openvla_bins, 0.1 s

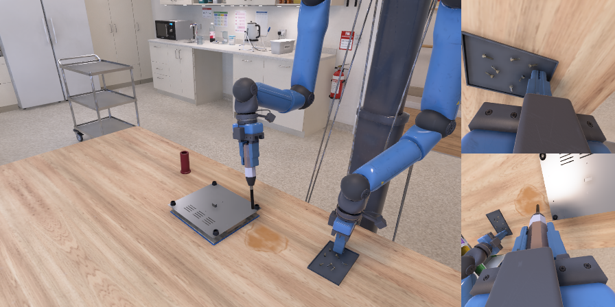R 61 26 985, 8 98 19, -61 -10 79, 33. L 332 289 952, -3 88 47, 56 -37 74, 2. Base. Camera 694, 0 -90 -44

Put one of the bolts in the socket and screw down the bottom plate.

128 128 128 128 128 128 62 128 126 127 128 128 128 1 128 128 128
